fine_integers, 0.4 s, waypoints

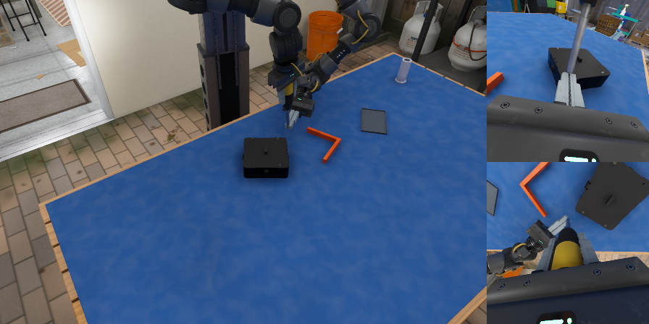R 467 42 232, -16 17 -97, 32 -92 -21, 36. L 434 75 83, 69 -69 -23, -71 -71 0, 1. Base. Camera 1326 -391 873, -68 22 -70, 33 94 -2
46717,4212,23170,-28975,-5093,1908,3614,43392,7481,8260,19869,-8282,15724,124,0,0,0

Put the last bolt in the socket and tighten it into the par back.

46512,4201,23341,-29024,-5108,1801,18,43372,7460,8364,19812,-8272,15770,0,-4,1,4
